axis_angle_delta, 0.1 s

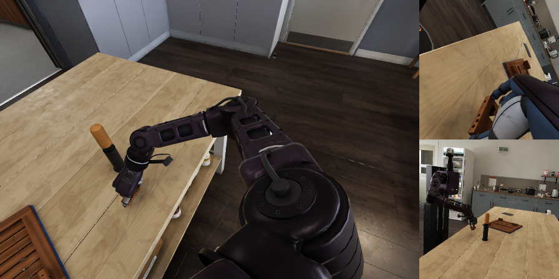R 457 -120 812, 25 8 -96, -32 95 -1, 37, tips 13 7 105, 12 76 106, 5 38 53, -8 36 47, -18 35 43. Base. Head -51 50. Camera 100 -62 1400, 41 -50 -77, -77 -63 0

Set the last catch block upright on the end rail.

position: 0.2 -0.9 3.1; rotation: -0.07 0.11 -0.99 4.0; gripper: 2.3; thumb: 0.1 1.3 -0.1; index: 0.1 -1.3 0.0; middle: 0.0 0.0 0.0; ring: 0.0 0.0 0.0; little: 0.0 0.0 0.0
